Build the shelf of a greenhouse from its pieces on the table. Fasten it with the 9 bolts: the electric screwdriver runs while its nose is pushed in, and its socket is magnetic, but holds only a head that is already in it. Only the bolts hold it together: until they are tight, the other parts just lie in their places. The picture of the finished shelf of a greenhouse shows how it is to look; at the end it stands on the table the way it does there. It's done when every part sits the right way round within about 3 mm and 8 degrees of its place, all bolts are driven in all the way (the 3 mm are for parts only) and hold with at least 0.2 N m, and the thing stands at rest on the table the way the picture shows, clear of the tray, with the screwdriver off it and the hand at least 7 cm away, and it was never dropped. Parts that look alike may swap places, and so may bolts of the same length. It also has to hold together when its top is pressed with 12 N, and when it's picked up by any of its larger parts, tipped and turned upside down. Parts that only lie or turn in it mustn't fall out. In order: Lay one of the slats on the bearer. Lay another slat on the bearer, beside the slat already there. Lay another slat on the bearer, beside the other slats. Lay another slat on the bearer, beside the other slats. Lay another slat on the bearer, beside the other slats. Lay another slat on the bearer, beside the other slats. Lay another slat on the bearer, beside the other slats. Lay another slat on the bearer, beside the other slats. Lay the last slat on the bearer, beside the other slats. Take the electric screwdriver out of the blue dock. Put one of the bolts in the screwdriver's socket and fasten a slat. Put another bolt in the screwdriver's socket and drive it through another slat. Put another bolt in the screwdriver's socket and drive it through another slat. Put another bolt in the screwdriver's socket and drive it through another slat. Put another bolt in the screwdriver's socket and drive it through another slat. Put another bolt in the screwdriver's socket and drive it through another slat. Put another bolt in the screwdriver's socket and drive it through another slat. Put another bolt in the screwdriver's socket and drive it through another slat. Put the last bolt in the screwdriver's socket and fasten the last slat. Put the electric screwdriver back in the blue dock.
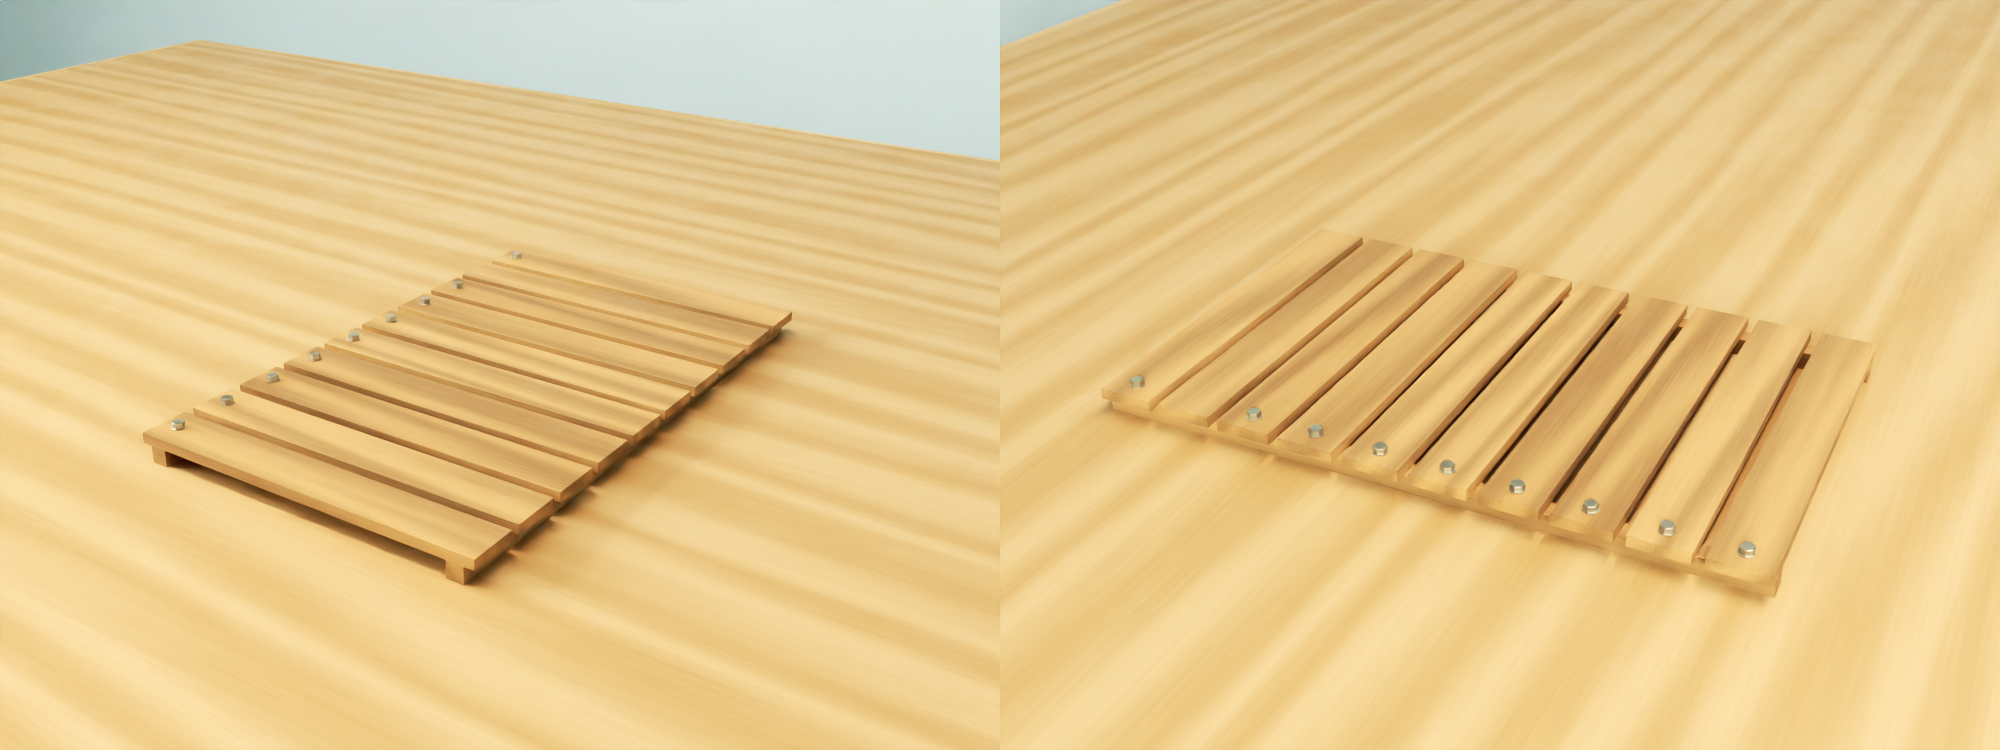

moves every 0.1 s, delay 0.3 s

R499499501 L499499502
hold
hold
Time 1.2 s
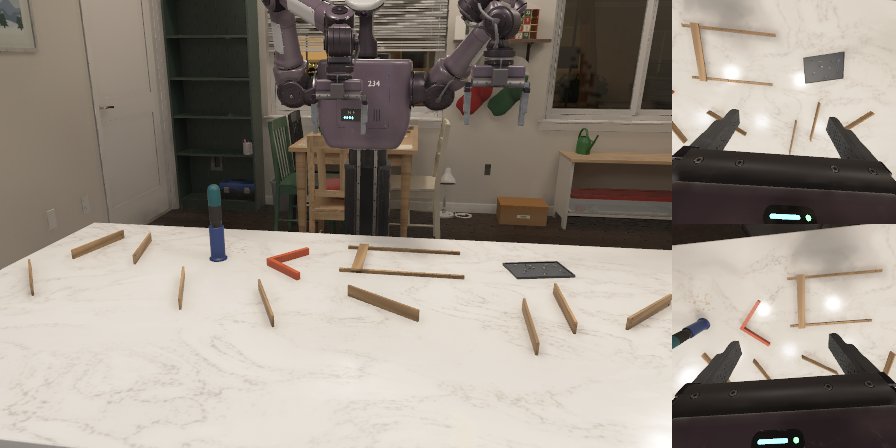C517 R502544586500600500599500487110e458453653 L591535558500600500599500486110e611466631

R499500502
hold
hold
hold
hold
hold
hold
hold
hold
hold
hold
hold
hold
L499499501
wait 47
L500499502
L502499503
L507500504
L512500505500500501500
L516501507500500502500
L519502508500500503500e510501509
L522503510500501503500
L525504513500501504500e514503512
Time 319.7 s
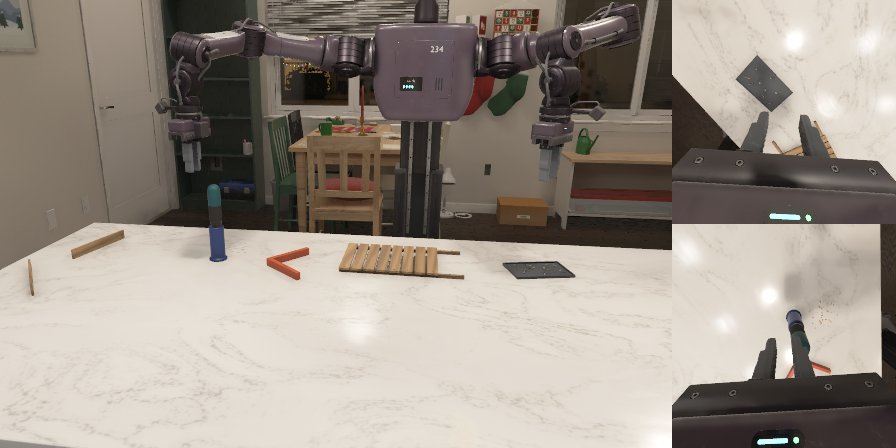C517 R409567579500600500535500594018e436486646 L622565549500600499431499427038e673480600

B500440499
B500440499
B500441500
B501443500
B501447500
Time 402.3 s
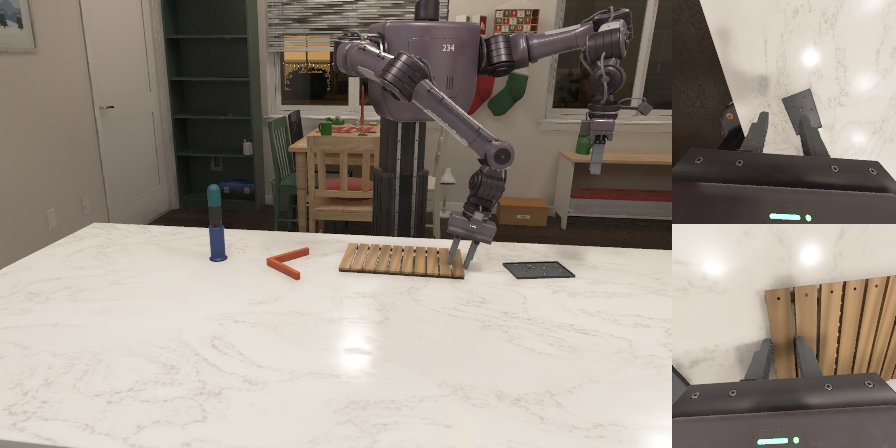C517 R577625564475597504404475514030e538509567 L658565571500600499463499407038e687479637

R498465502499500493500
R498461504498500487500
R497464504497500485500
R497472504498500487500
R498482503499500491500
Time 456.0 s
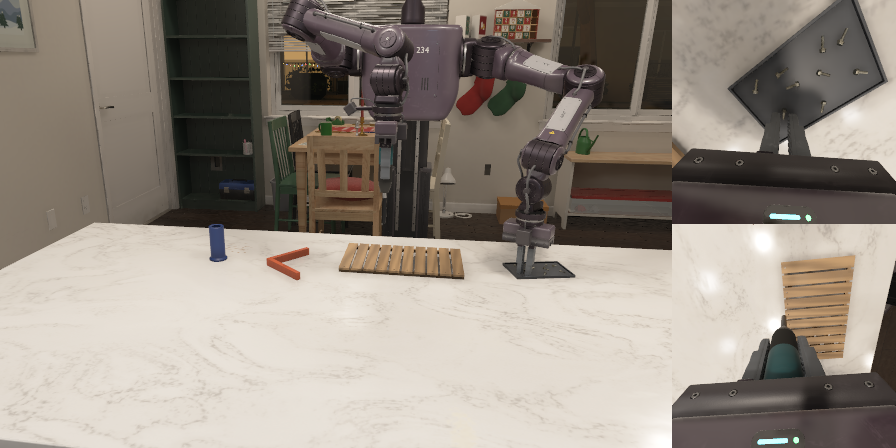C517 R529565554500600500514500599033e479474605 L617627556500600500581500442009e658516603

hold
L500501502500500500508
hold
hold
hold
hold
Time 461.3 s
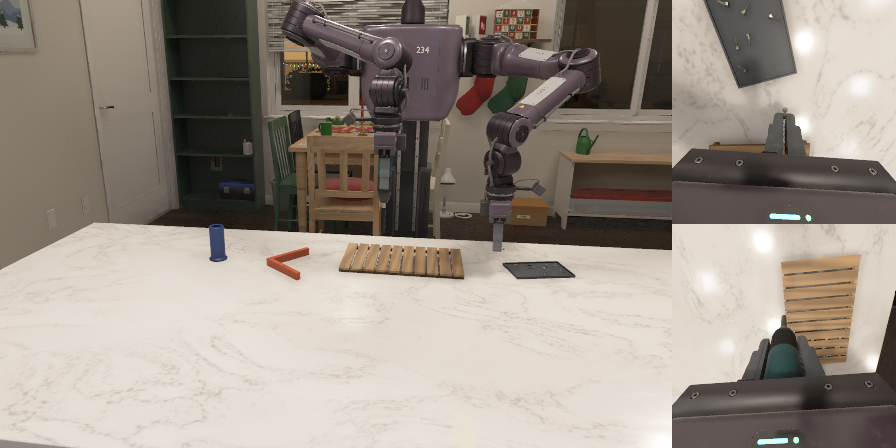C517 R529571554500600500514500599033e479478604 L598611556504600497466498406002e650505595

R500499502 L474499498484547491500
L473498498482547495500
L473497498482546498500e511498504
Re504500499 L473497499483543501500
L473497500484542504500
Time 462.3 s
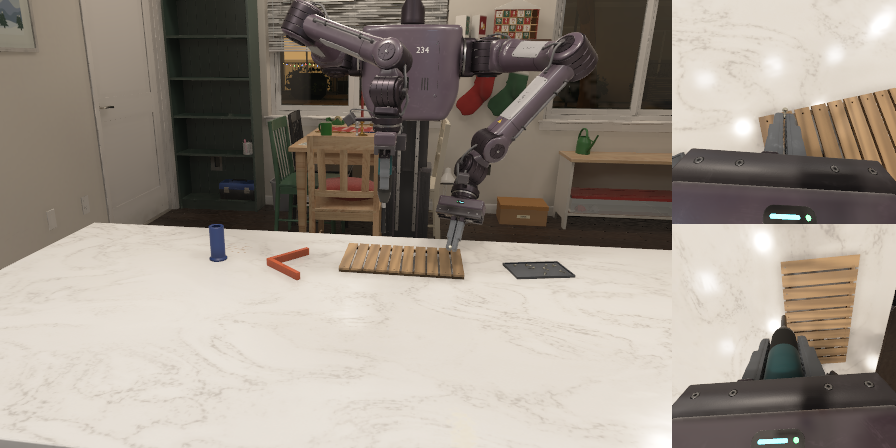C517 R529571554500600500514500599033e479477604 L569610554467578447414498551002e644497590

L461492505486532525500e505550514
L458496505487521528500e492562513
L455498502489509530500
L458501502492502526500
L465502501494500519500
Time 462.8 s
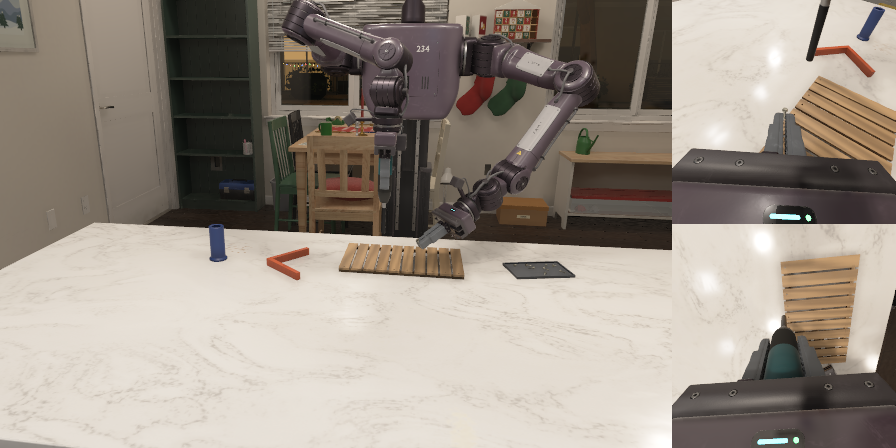C517 R529571554500600500514500599033e479477604 L549607555416546471467499594002e650513596

L474503499497500511500
L484502499
L492500499
hold
hold
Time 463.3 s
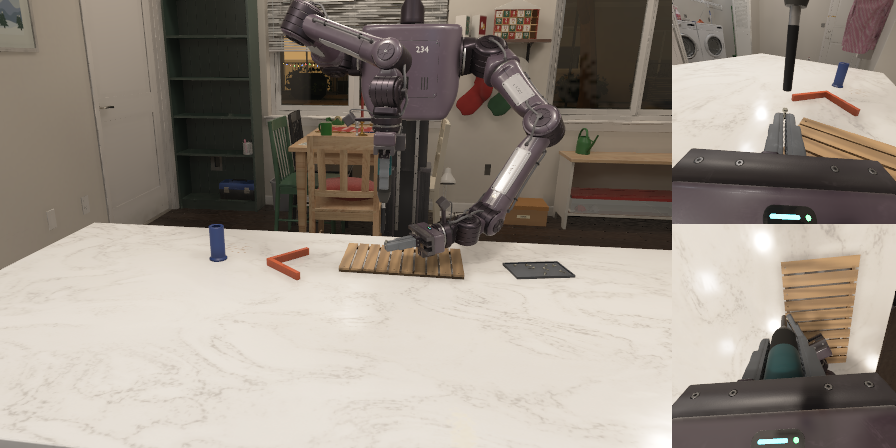C517 R529571554500600500514500599033e479477604 L530609555405511472472500596002e636540601

L500499501
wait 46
R500502501
R501505501
R501505502
R501504501
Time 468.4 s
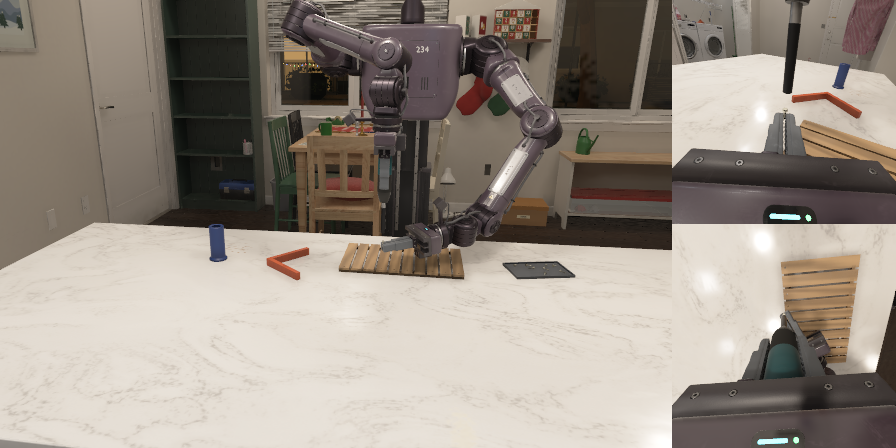C517 R529571554500600500514500599033e479477604 L528609554405511472471500596002e634541601

R500504501
R500502501
R500501502
hold
R499500502
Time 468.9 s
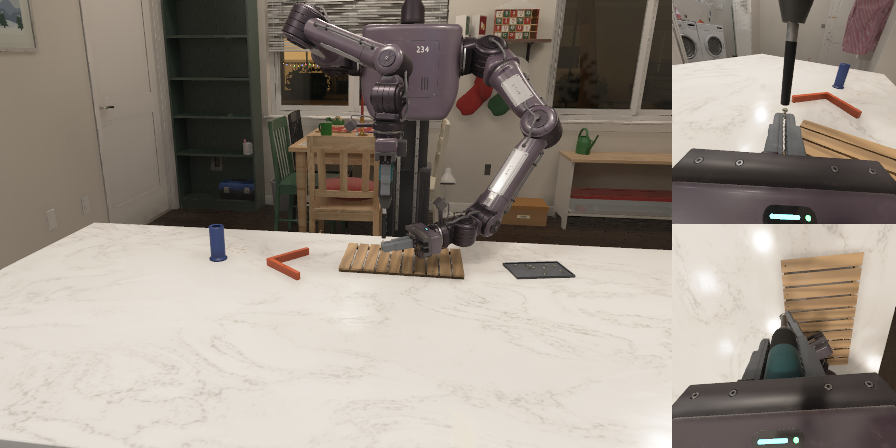C517 R529575554500600500514500599033e480479604 L529609554405511472471500596002e634541601

hold
R499500501
hold
R500500501
hold
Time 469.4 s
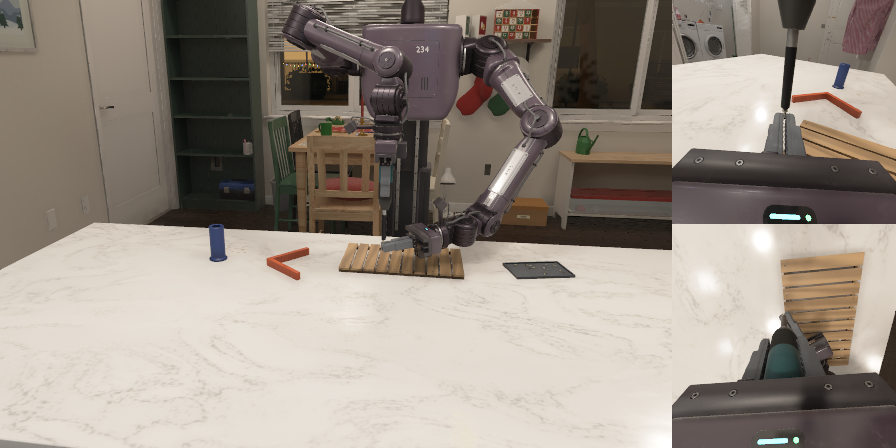C517 R529576554500600500514500599033e480480603 L528609554405511472471500596002e634541601

R500499502
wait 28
R499500502
R499501502
R498502502
R498502502 L499497501499500501500
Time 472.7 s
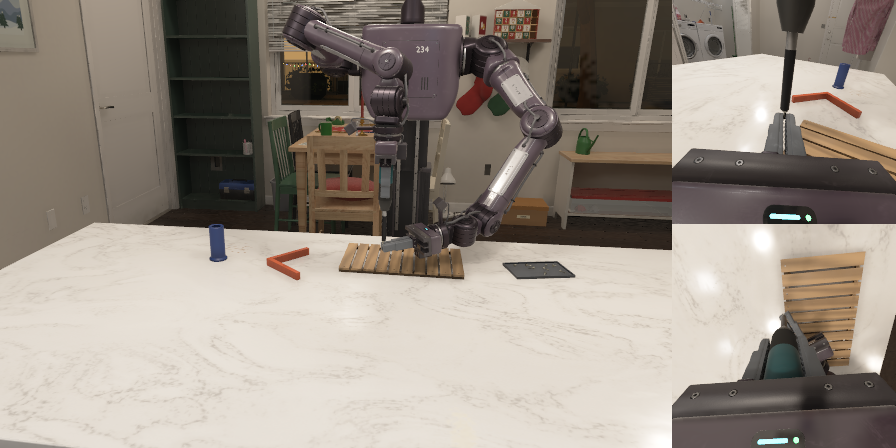C517 R530576554500600500514500599033e480480603 L529609554405511472471500596002e634541601

R499503502
R500503502
R500504502
R500504502
R500505502
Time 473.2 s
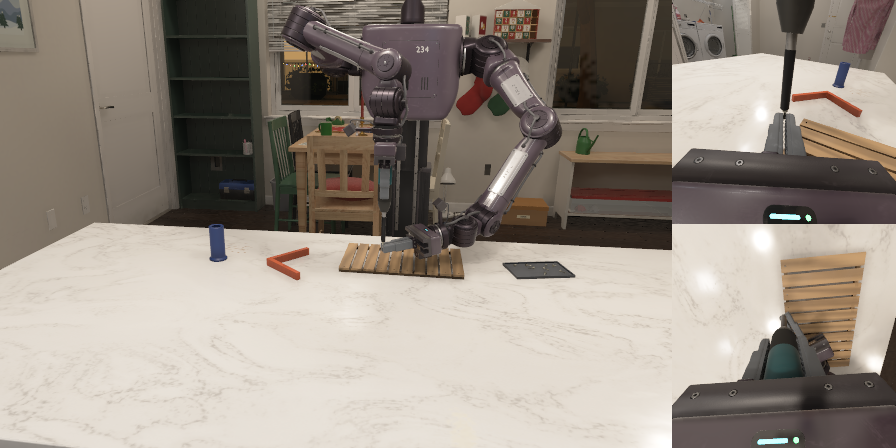C517 R529577554500600500514500599033e479481603 L528609554405511472471500596003e634541601

R500505502 L499497501500500501508
hold
L499497501500500501508
R500499501
R500498501 L500497501
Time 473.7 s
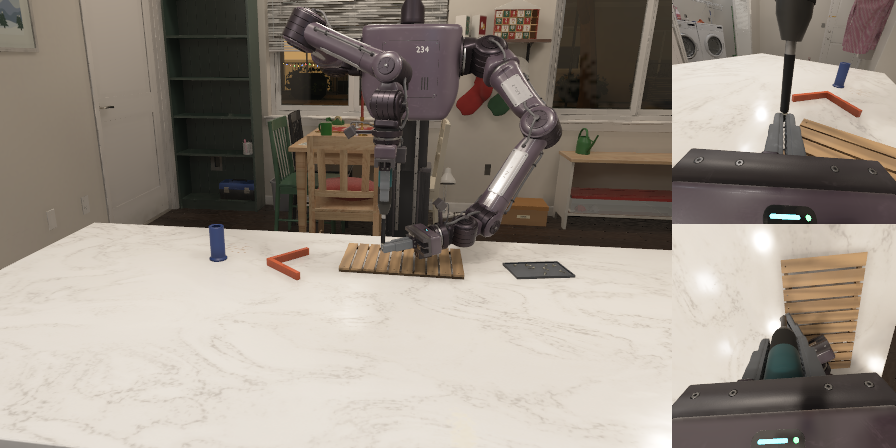C517 R529578554500600500514500599033e480481603 L529609554405511472471500596002e634542602

R500498502
R500498502
R500498502
hold
hold
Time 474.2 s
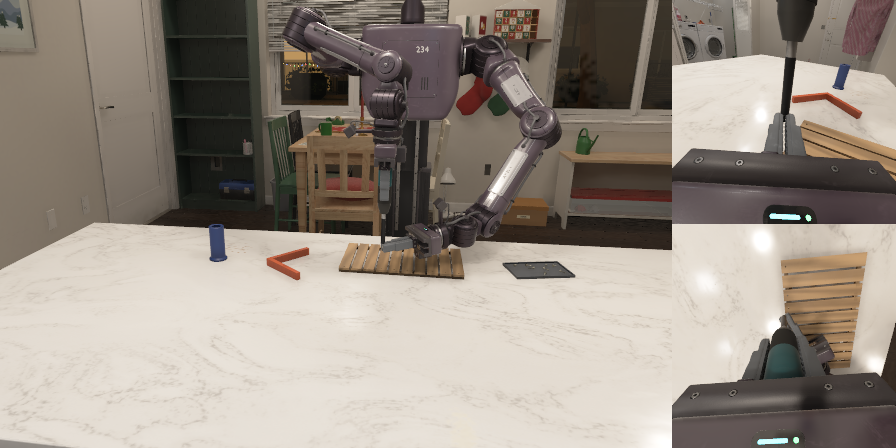C517 R529578554500600500514500599033e480481603 L528609554405510472471500596003e633542602

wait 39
L499499501500500499515
L499499501500500499510
L500499501
hold
hold
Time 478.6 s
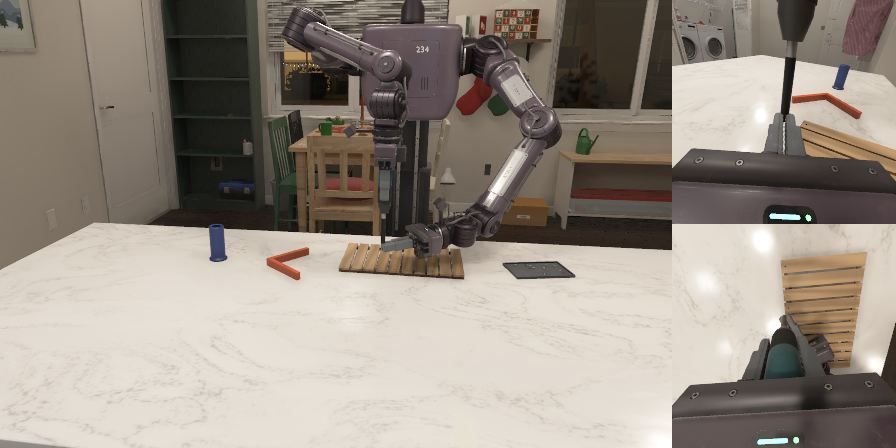C517 R529578554500600500514500599033e480481603 L528609554405511472471500596002e634541602

hold
L501499502
R500496501 L507499504
R500493502 L512499505500500499500
R499491502 L510501508501499495500
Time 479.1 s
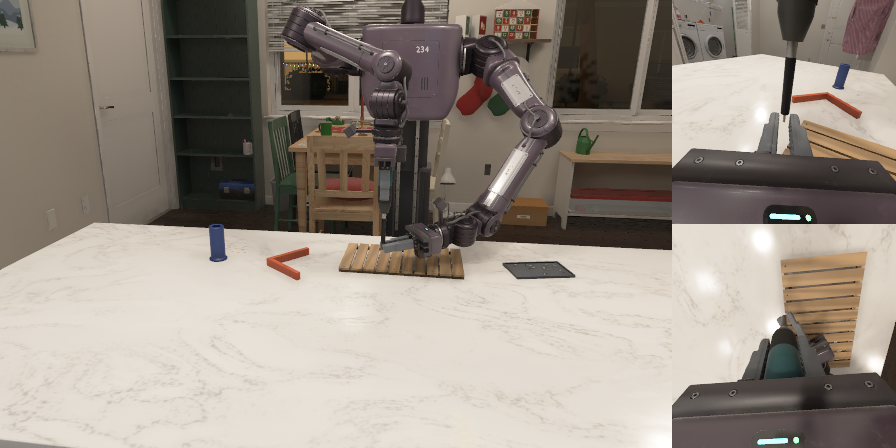C517 R529578554500600500514500599033e480481603 L528609554405511472471500596012e634541601

R497492503 L503504511503498488500
R491497505 L490510514506497480500
R484503507 L480515514508496475500
R478507507 L476517515509497473500
R476509508 L478516515508497474500
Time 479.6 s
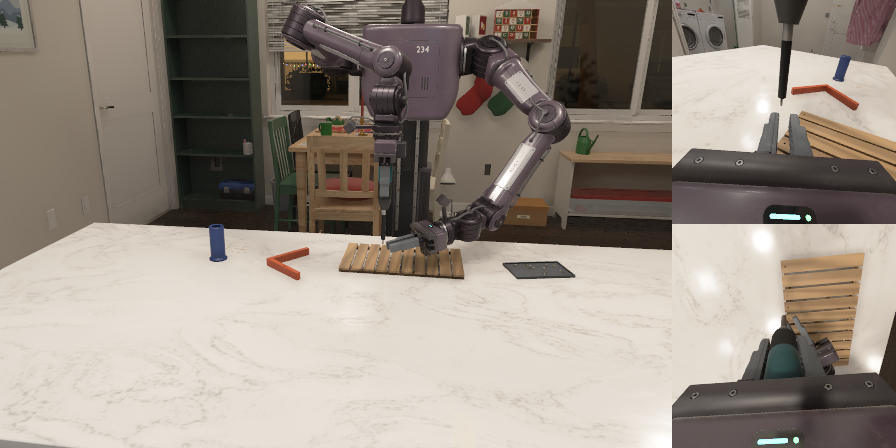C517 R529575554500600500514500599033e479480604 L532610557407520470470500595012e639536600

R476510508 L485514510505497482500
R477510509e486502506 L493512506503498490500
R477510509 L498509503
R478509508 L500507501
R481511507 L500506502
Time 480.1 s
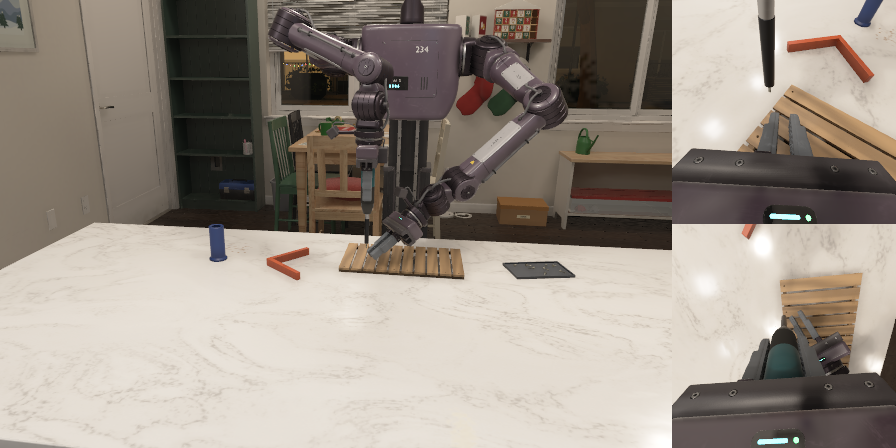C517 R518580557500600500514500599033e470481607 L521619564426561471464500593012e631527592

R485511505 L500504501
R492509503 L501504500
R498505501 L501504501
L502505501501500499500
hold
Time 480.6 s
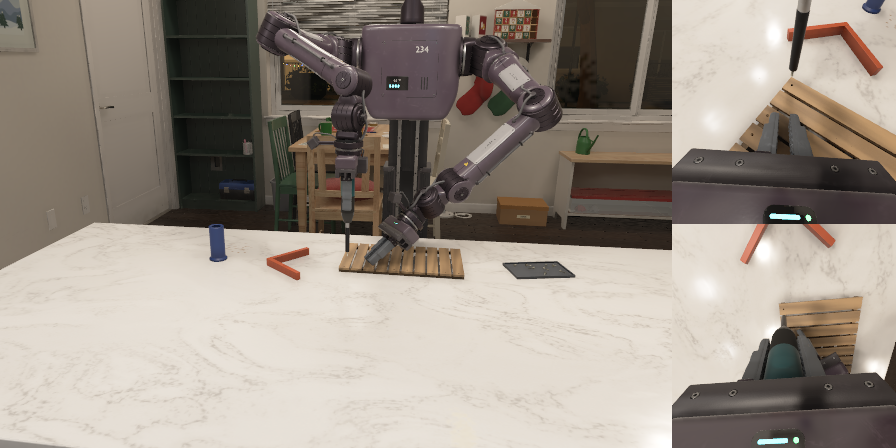C517 R507586560500600500514500599033e462483610 L520622564428563471463500593012e628529592

L502505502
hold
hold
hold
hold
hold
R500499501
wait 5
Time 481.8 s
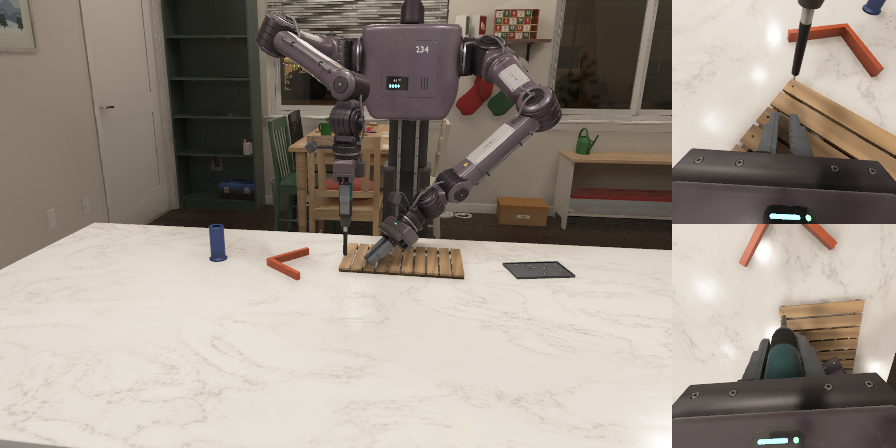C517 R506588560500600500514500599033e462484610 L520622564428563471463500593013e628529592

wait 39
R500500501
R500503501
R500505501
R499505501
R499504501
R500503501
R500502501
R500501501
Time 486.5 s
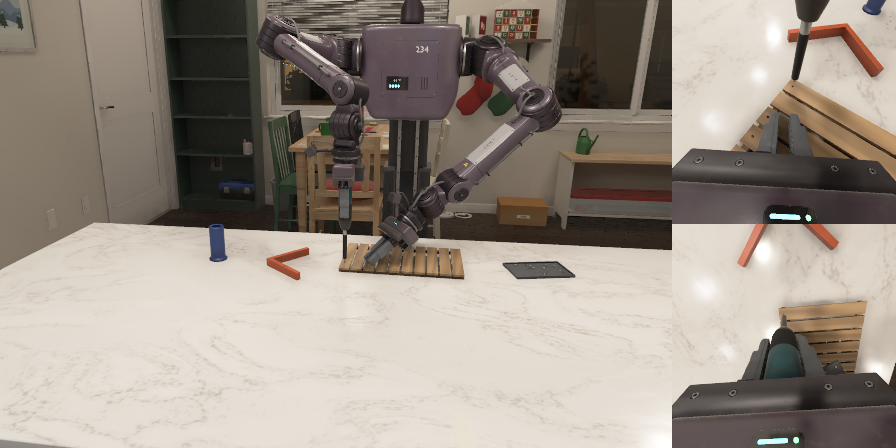C517 R506591561500600500514500599033e462486610 L520622564428563471463500593013e628529592

R500501501
R501500501
R501500501
R500500501
R500501501
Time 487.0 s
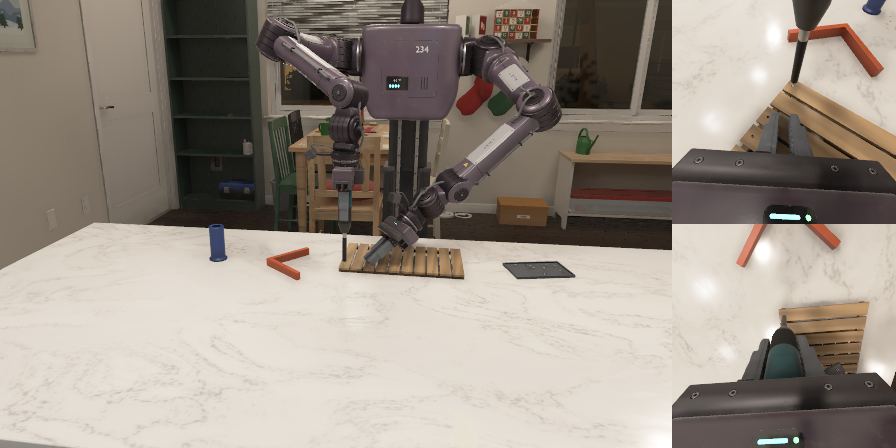C517 R506592561500600500514500599033e462487609 L520622564428563471463500593013e628529592

R500502501
R500503501
hold
hold
hold
hold
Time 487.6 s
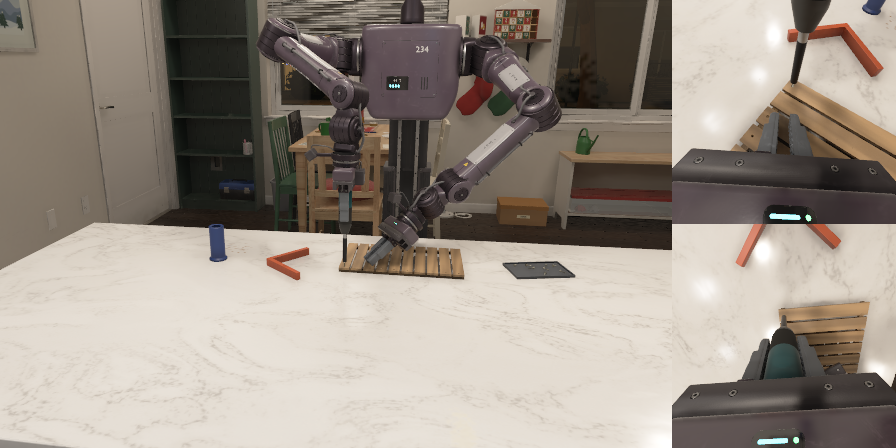C517 R506593561500600500514500599033e462487609 L520622564428563471463500593012e628529592

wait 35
R499501500
R499500500
hold
R499501500
R499501499
hold
R499501499
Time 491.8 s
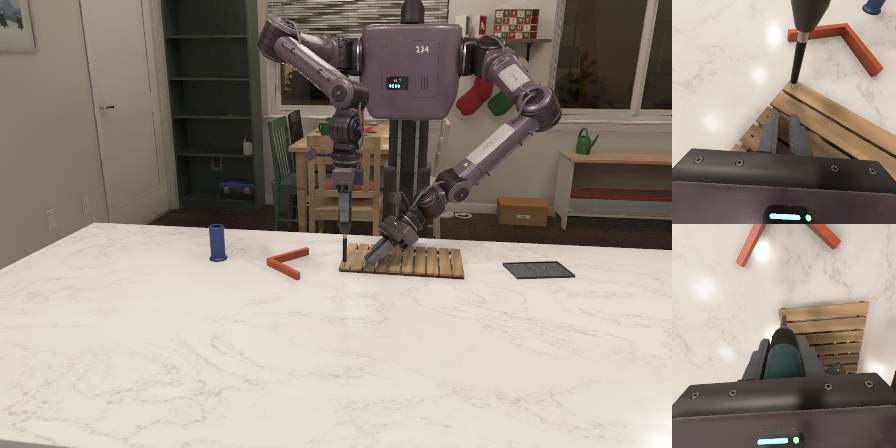C517 R506593560500600500514500599033e462487609 L520622564428563471463500593012e628529592

hold
R499499501
R500499502
hold
R500499501
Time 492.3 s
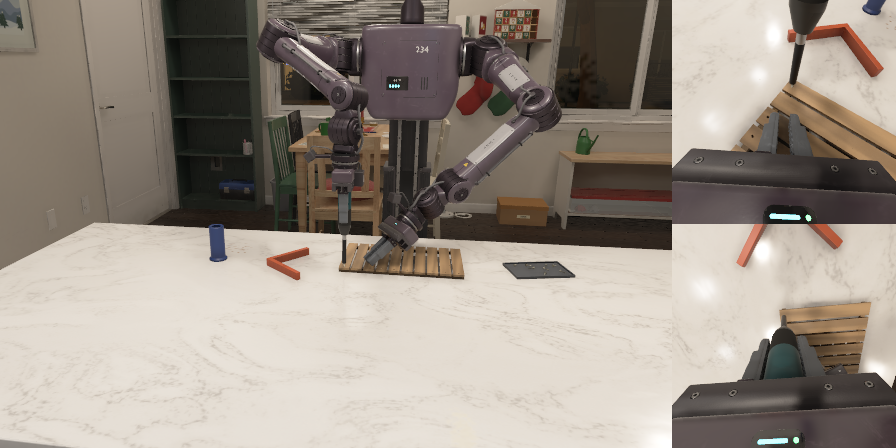C517 R505593560500600500514500599033e462488609 L520622564428563471463500593012e628529592

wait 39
R501499501
R501501501
R501503501
R500504501
R500504501
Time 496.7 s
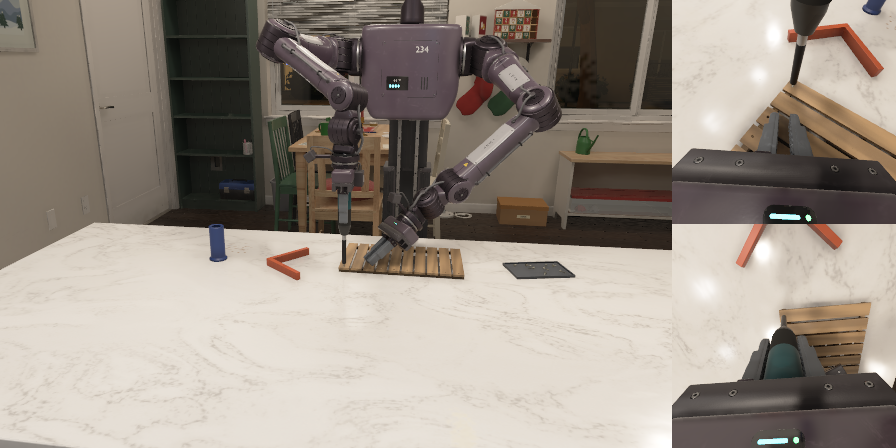C517 R505594560500600500514500599033e462488609 L520622564428563471463500593013e628529592

R500506501
R500506501
R500505501
hold
R500505501
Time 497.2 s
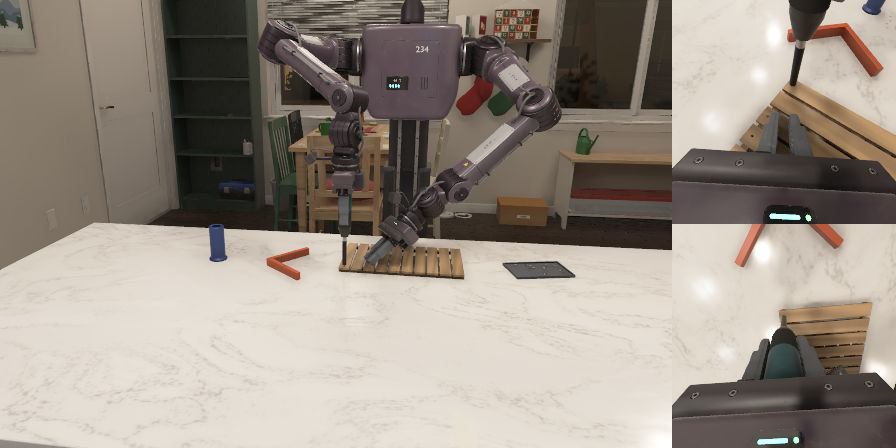C517 R506595560500600500514500599033e463489609 L520622564428563471463500593013e628529592

hold
hold
hold
hold
hold
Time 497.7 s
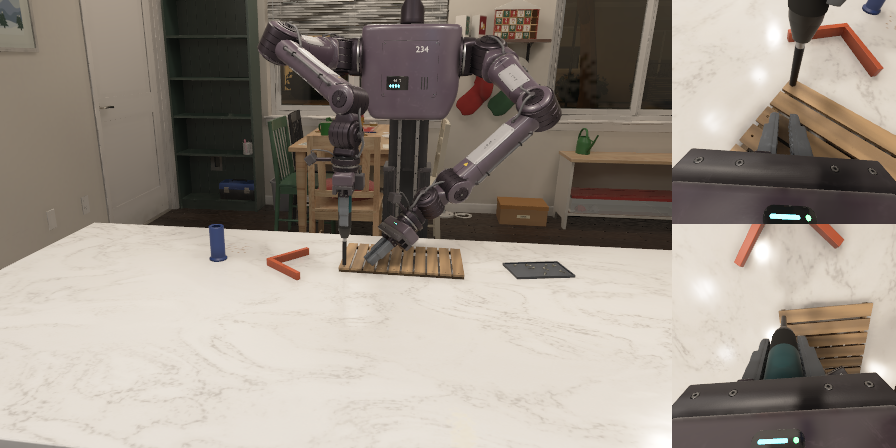C517 R506595560500600500514500599033e463489608 L520622564428563471463500593012e627529592

hold
hold
R500504501
hold
R500505501
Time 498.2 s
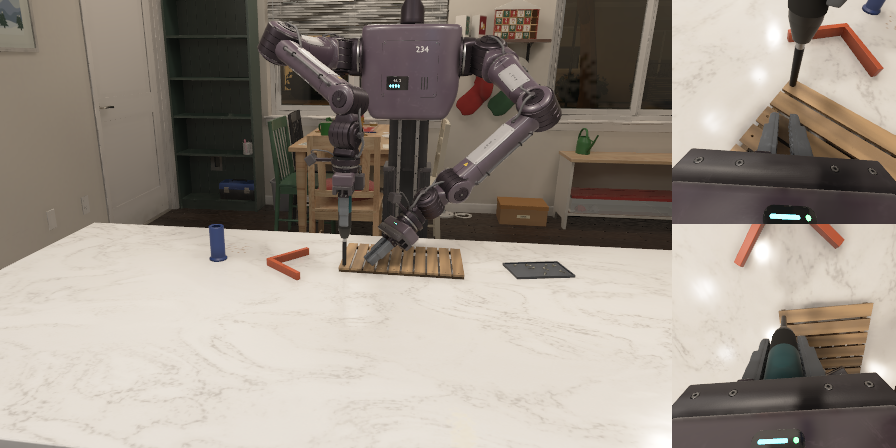C517 R506596560500600500514500599033e463489608 L520622564428563471463500593012e627529592

hold
hold
hold
R500505501
hold
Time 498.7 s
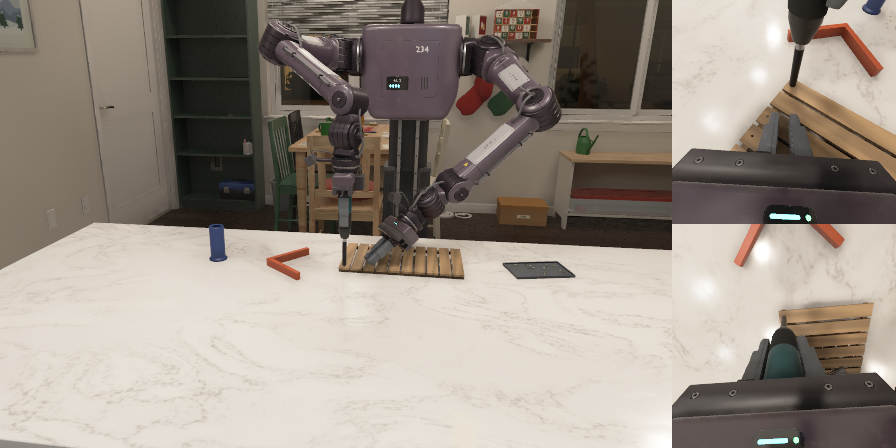C517 R506596560500600500514500599033e463489608 L520622564428563471463500593012e627529592

hold
R500505501
hold
hold
R500505501
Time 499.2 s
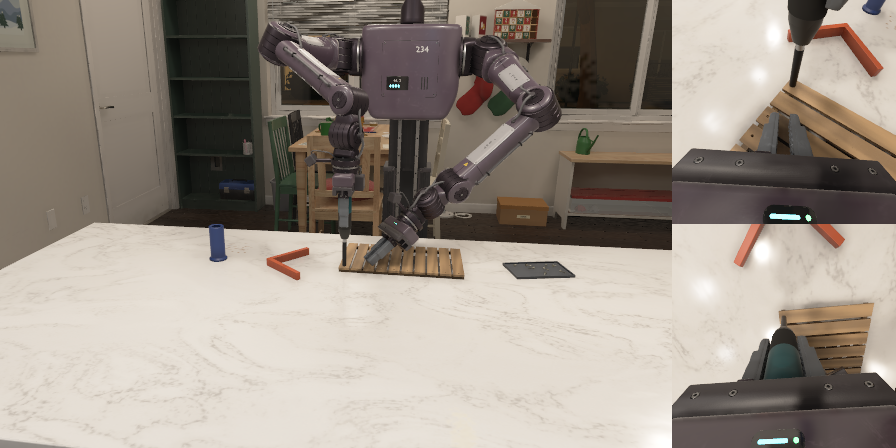C517 R506596560500600500514500599033e463489608 L520622564428563471463500593012e627529592

Re503501498
hold
R500505501
hold
hold
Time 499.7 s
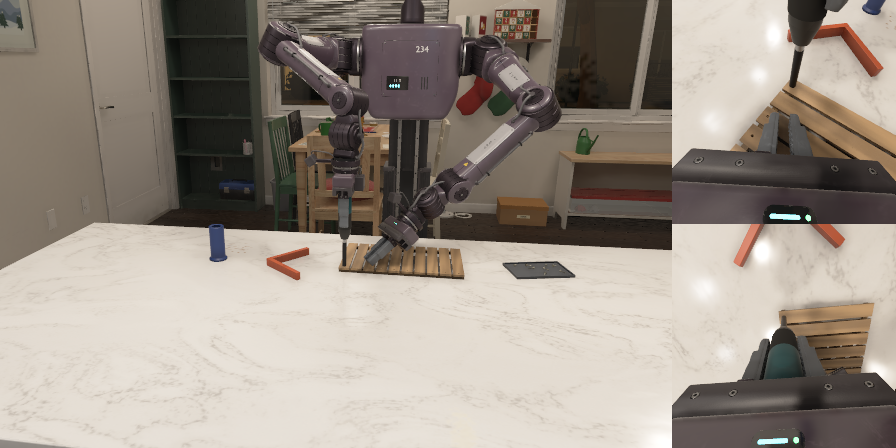C517 R506596560500600500514500599033e463489608 L520622564428563471463500593012e627529592

hold
hold
hold
hold
hold
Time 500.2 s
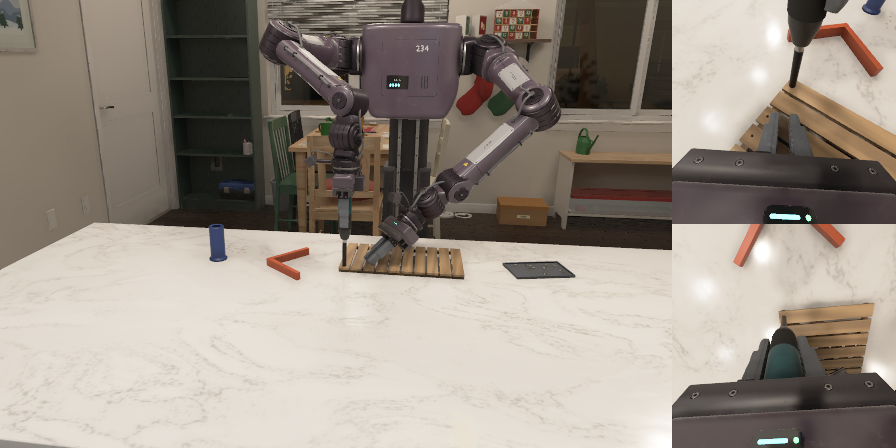C517 R506596560500600500514500599033e463489608 L520622564428563471463500593012e627529592

hold
hold
hold
hold
hold
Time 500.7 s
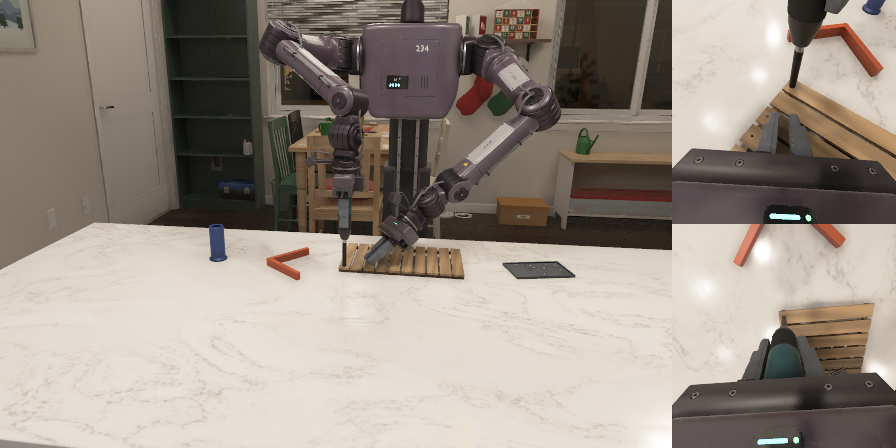C517 R506597560500600500514500599033e463489608 L520622564428563471463500593012e627529592

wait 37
R500503501
R500501501
R501498501
R501494501
R501491501
R501485501
R502481502 L503502502
R505478501 L502497502
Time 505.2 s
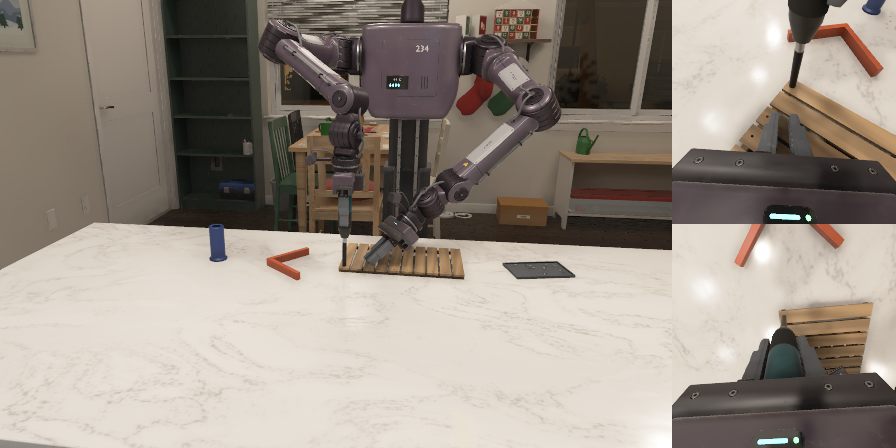C517 R506595560500600500514500599033e463488608 L520622564428563471463500593012e627529592

R513477498 L505489501501500498500
R521477495 L511479500501500496500
R527478493e522490491 L524477500502500492500
R530478493 L538480500505500488500
R531478493 L548485499506500485500e520466497
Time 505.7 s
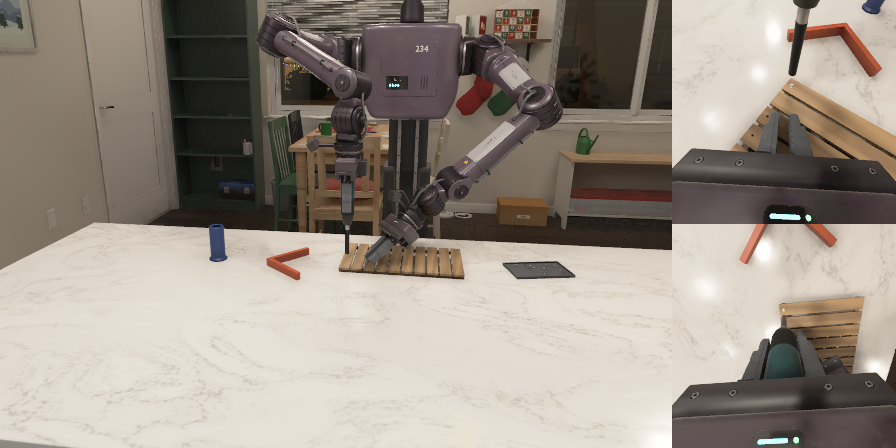C517 R508586560500600500514500599033e463484609 L521620564429565472463500593012e629527591

R530478493 L552492498507498483500
R524483494 L550498497508489484500
R517488496 L545500496509477486500
R509492498 L540501496509465489500
L536501496509456491500e495502498
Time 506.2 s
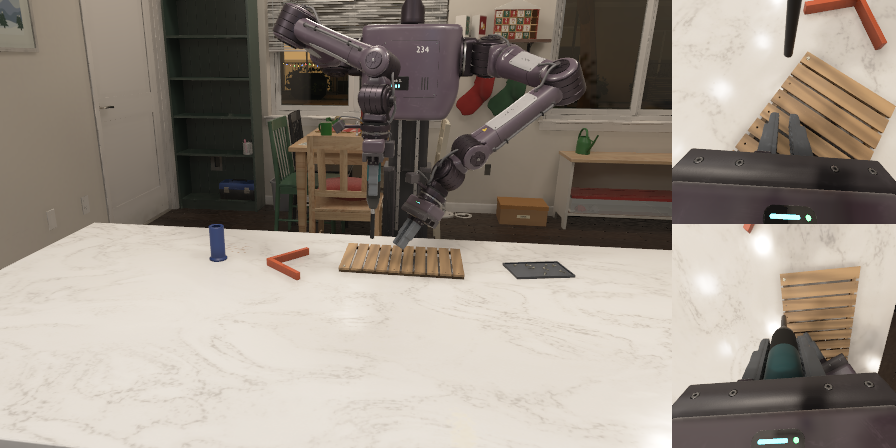C517 R524574556500600500514500599033e475478605 L542611563446581478462500592012e640510590

R500498501 L533502498509451492500
L532500499510449494500
L533500500511448496500
L533501502511448498500
R500499502 L531501502511449500500e498507501
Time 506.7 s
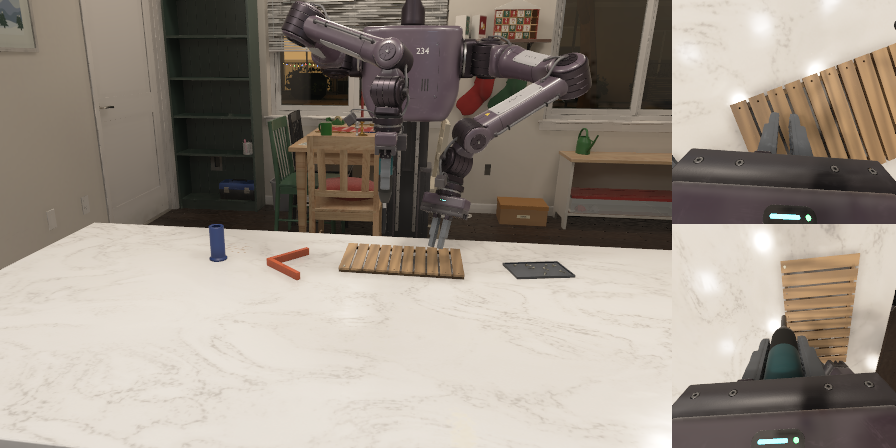C517 R529571554500600500514500599033e479478604 L564612562481593470412497548012e642509591

L531500502510449502500
L529500501509449504500
L528501501508449505500
L527501501506448506500
L527500501504449506500e520503513
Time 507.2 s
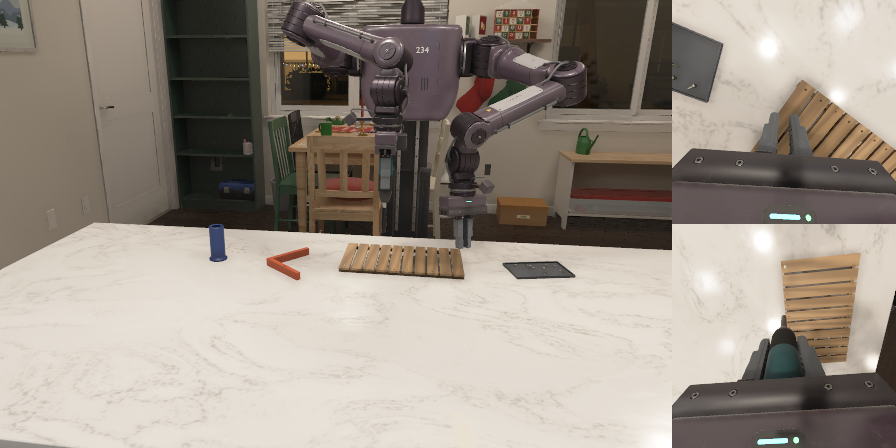C517 R529571554500600500514500599033e479478604 L581612562505599485411497454012e643513592

L528499500503449504500
L527499499501449503500
L528499499500448501500
L527499499500448500500
L527499499500448500500e512499511
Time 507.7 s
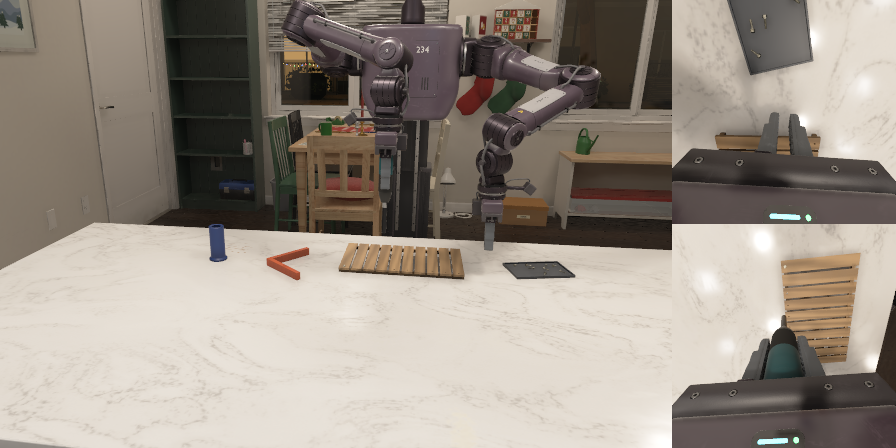C517 R529571554500600500514500599033e479477604 L595612562502600498479499402012e654516599

L528500499500449500500
L528500499500449500500
L528501500500448500500
L529503499500448500500
L529506499500449500500
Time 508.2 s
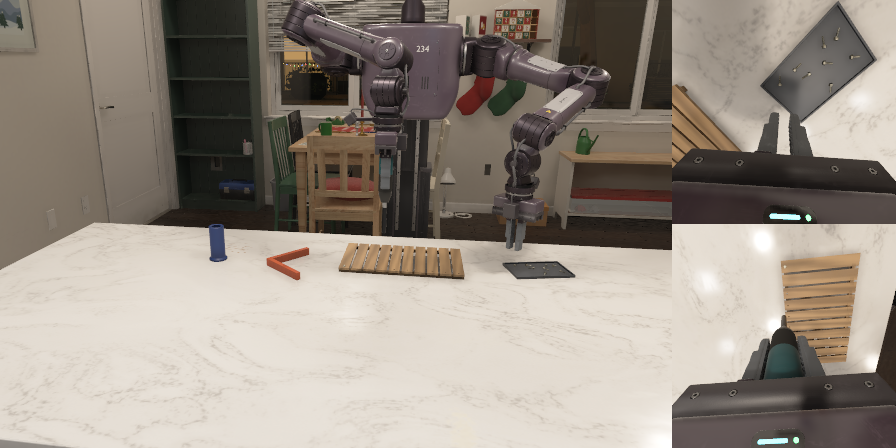C517 R529571554500600500514500599033e479477604 L612612561500600500577500436012e663516608

L528509499500449500500
L527512499500450500500e504502506
L523512499500458500500
L517508499500469500500
L509504500500482500500
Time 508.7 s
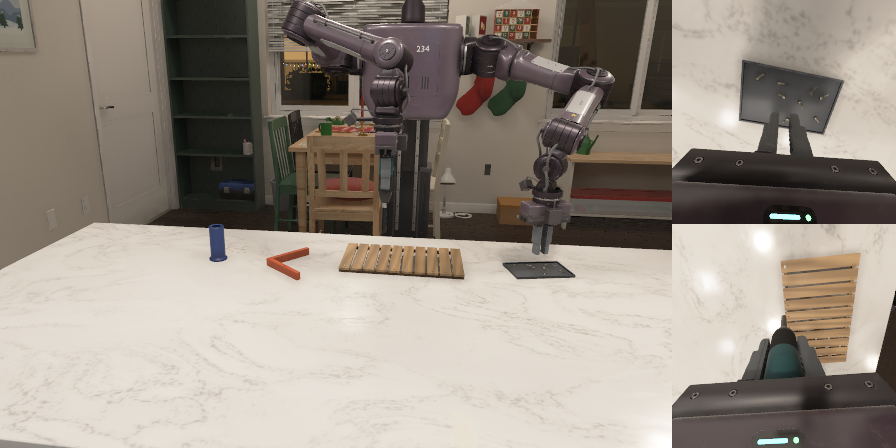C517 R529571554500600500514500599033e479477604 L627614560500600500598500519012e669517615

hold
hold
hold
hold
hold
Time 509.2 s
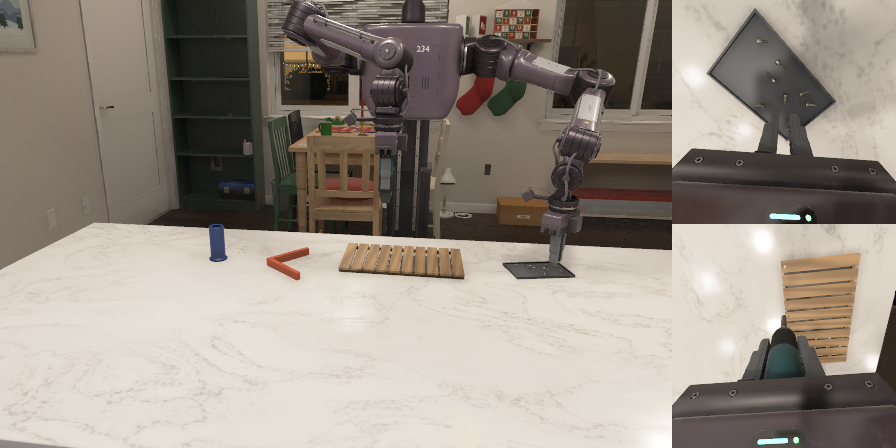C517 R529571554500600500514500599033e479477604 L637620560500600501570500571012e670518617

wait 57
L498502503
L495508506
L494511507
L497510504
L499508502
